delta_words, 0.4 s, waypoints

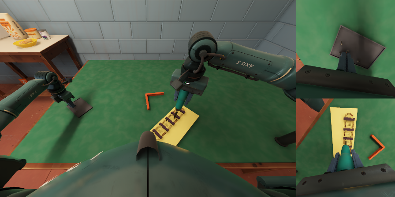R 138 308 271, 1 100 1, -86 0 50, 35. L -478 489 384, 0 100 -1, 91 0 -41, 4. Base. Head 0 48. Camera 512, 0 74 67, 100 0 0

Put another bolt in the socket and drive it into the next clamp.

R up 1 close 34 L right 1 down 7 near 1 ccw 1 open 6 B500500500 E499500
